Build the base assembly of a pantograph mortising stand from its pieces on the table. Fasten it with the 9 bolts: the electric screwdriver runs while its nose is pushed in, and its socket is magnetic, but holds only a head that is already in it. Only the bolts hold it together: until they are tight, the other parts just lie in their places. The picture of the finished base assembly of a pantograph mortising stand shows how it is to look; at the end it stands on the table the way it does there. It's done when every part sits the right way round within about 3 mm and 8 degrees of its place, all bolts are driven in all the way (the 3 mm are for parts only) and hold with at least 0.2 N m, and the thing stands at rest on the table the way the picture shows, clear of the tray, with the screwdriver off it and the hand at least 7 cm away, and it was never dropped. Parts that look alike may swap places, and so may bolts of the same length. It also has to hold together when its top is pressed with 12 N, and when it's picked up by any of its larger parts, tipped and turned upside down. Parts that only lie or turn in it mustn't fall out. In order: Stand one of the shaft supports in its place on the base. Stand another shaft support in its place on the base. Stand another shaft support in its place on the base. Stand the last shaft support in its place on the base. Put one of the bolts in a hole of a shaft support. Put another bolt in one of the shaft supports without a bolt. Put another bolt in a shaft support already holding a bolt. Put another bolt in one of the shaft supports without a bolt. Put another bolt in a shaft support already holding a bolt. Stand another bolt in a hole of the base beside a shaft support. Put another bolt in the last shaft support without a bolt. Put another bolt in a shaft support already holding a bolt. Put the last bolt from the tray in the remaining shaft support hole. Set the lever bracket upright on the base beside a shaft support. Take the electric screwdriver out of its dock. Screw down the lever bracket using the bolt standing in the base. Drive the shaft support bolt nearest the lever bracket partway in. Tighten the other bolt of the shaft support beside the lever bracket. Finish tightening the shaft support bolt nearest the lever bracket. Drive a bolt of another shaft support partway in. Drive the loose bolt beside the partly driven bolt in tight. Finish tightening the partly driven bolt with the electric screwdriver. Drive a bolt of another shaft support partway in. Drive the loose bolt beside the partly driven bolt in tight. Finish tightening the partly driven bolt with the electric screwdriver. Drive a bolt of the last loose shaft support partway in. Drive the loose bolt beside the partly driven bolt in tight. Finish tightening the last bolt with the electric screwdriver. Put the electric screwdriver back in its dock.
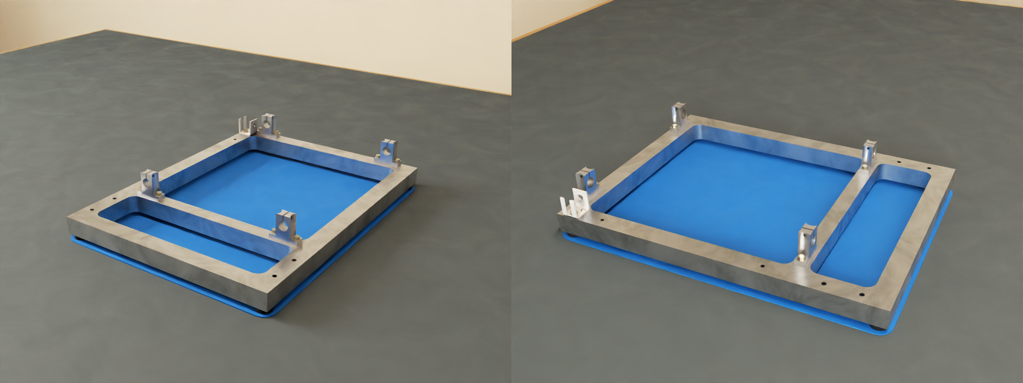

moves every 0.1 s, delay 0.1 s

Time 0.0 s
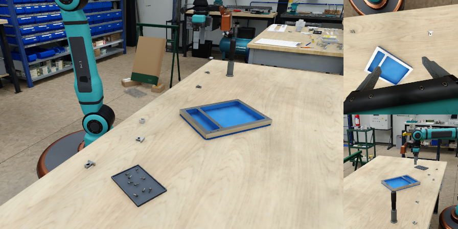C527 R528566544499600500533501594110

R499499500
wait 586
R499501500
R498505499
R496512495500500499500
R493518489499500497500
R487524480498500495500
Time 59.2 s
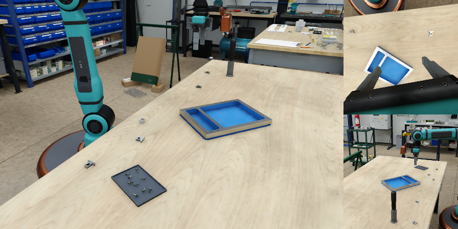C527 R528568544499600499533501594110

R479528471497500492500
R472529462497500490460
R467528456496500488460
R465527451495500487460
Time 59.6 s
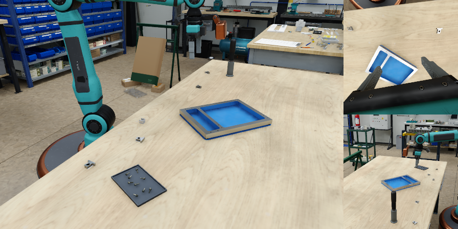C527 R521578534508600497533500594085

R462526449495500486460
R462524447494500486472
R463523447494500486500
R464523447494500486500
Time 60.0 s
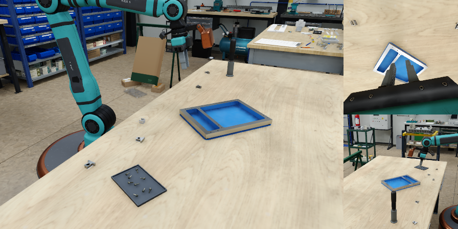C527 R509586517523597492533500594027

R464523446494500486500
R463522446494500486500
R462522447494500486500
R462523448495500487500
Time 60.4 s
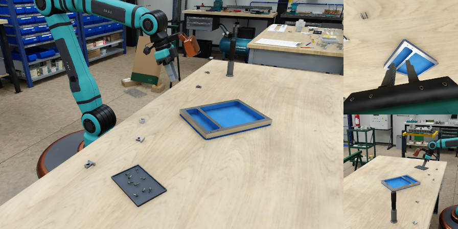C527 R500593502536593488533500595027

R464523449495500487500
R465522450495500488500
R465522450494501488500
R465522450494501488500
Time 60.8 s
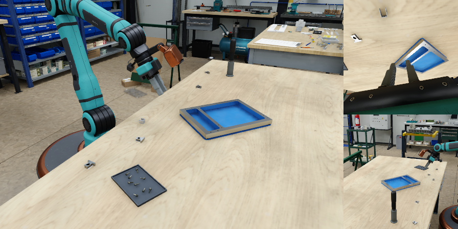C527 R487601484551585484532499595027

R466524449494501488500
R467526450495500488500
R468528451495500488500
R470529455496500489500
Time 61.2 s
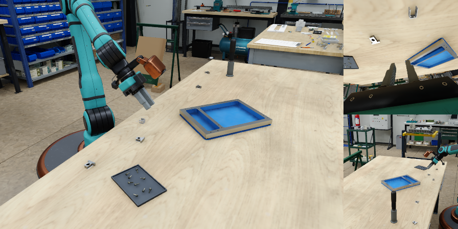C527 R477608470561577480532500595027

R475530464496501491500
R482527473497501493500
R489523484
R494517492
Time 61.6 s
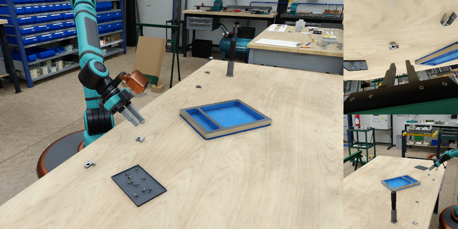C527 R468619457569568477532500595027

hold
R498504500
hold
hold
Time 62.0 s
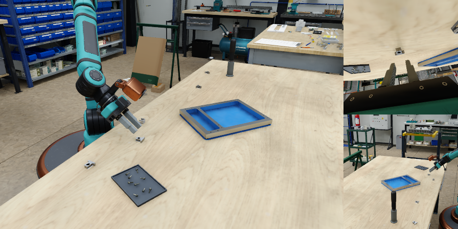C527 R467623456570567476533500595027

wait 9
R500501500
R501504500
R501509500
R501514501
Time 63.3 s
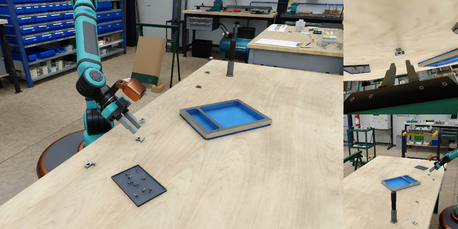C527 R468624456570568476533500595027

R501516501
R500516501
R500514501
R499511501
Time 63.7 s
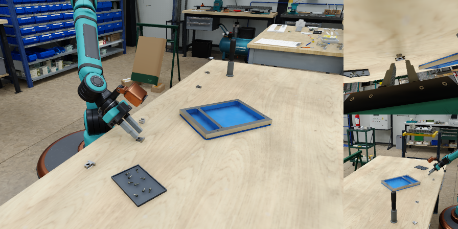C527 R468629456570567476533500595027

R499507500
R499504500
R500502500
R500501501
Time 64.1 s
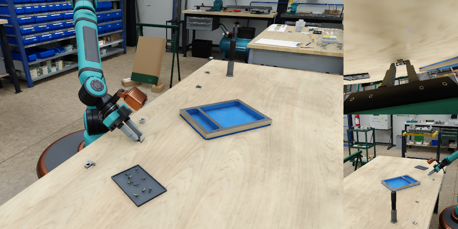C527 R468632456570568476533500595027

hold
hold
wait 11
R499499500500500500473
hold
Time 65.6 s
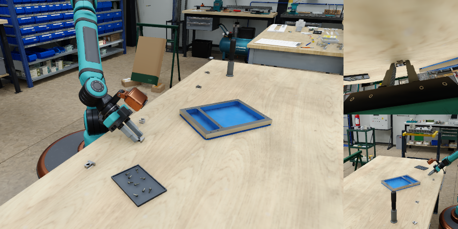C527 R468632456570568476533500595027

hold
hold
R499498501
R499494501
R500488501
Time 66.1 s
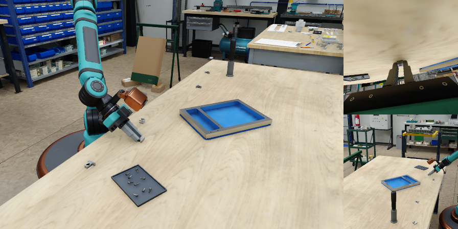C527 R468632456570568476533500595015

R501479502500502501500
R503473503501505502500
R506472507502509505500
R509475510503512507500
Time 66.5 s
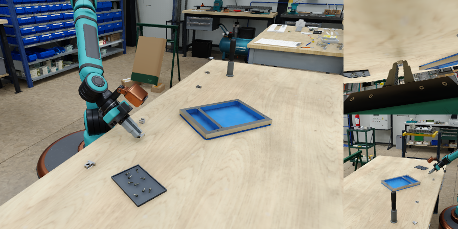C527 R468627456569568475534500594015

R511478512503514508500
R512481512504514508500
R512484512504514508500
R512486512504514507500
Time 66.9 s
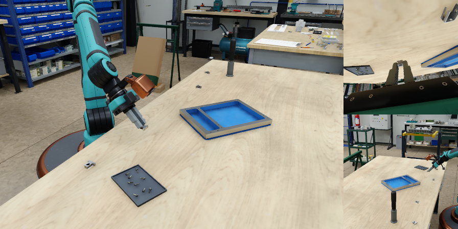C527 R472620459558575469547500588014

R512488512505515507500
R512489512505515507500
R513489512506516507500
R514490513507516508500
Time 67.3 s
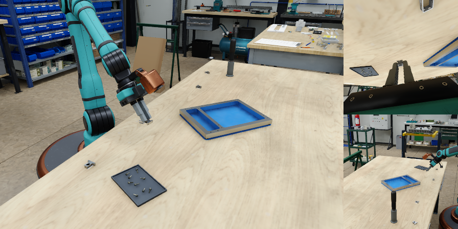C527 R476616463546581464561500579014

R515491515509518508500
R516491515510520509500
R517492516510521508500
R517492516511521508500
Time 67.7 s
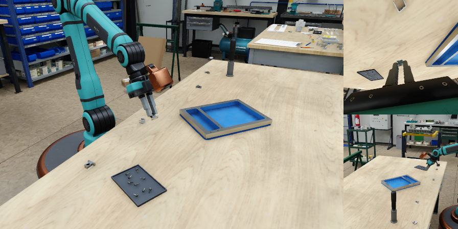C527 R482613468529589465577500564014

R517492516511521507500
R517493516512521507500
R518493516513521506500
R518494516513521506500
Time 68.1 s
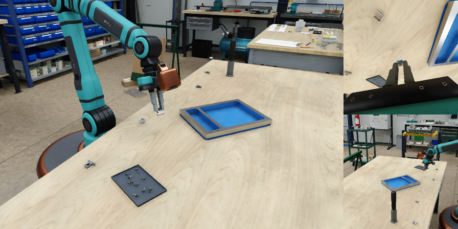C527 R487611473514595471590500544014

R517495517514521505500
R517496517514521504500
R517495517514521503500
R517496517514521502500
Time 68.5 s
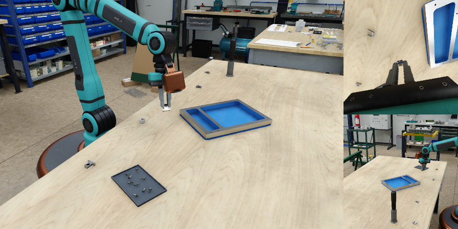C527 R493609479503599484598500521014

R517496517514521501500
R517497517514521501500
R517497518514521500500
R518498518514521499500
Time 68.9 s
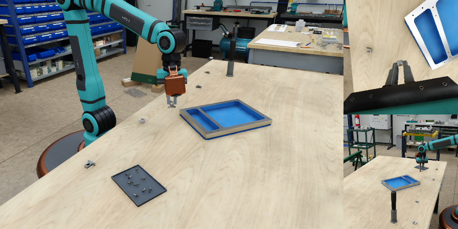C527 R499608484500600498600500497014

R518498518514521498500
R517499517514521497500
R517499517514521496500
R516499517513521495500
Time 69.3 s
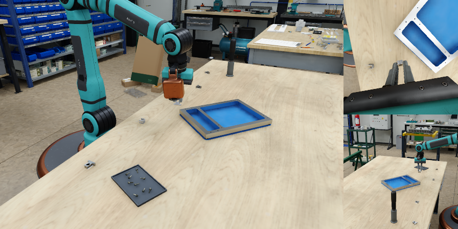C527 R504608489502599512597501476014

R517499517513520494500
R517499516513520494500
R517500516512521493500
R517501516512521493500
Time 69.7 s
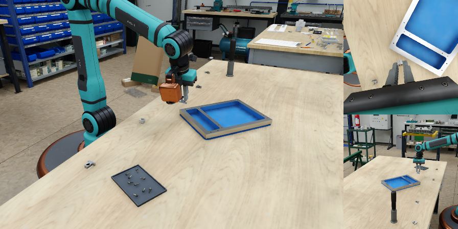C527 R511608495514596526588500452014

R516502517511521492500
R517503517511521491500
R517504517510521490500
R517505517510521490500
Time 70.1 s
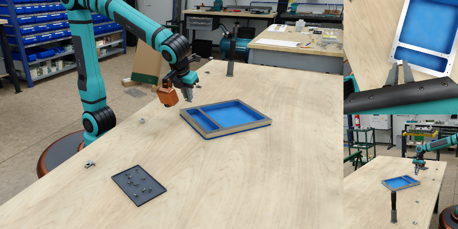C527 R517609500529590532574501433014

R517506517509521489500
R516509517508521489500
R516511517507520488500
R515514516506519489500
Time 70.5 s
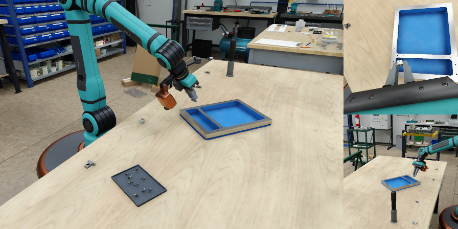C527 R522612506547582532556501417014

R512520513505516491500
R508524510504512493500
R504523505
R502518503
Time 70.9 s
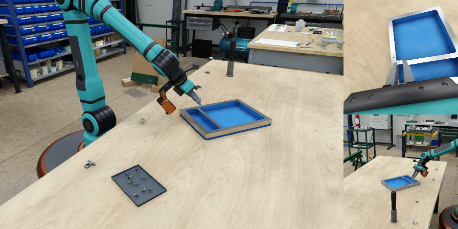C527 R526618509559576528542501409014

R500511501
hold
hold
hold
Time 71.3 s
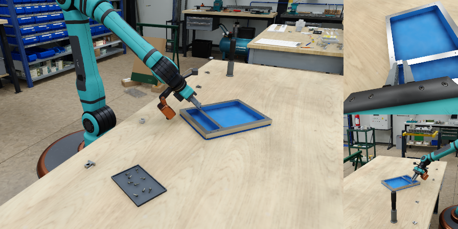C527 R527623510561575527540501408014

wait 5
R500499500500501500500
hold
hold
hold
hold
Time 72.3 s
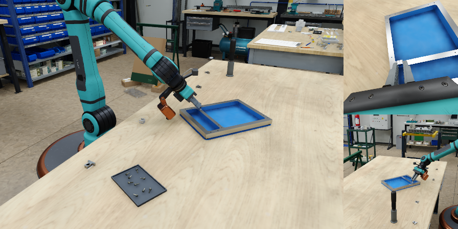C527 R527623510561575526539501408014

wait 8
R500499501500500499500
R502499501
R502500501500500498500
hold
hold
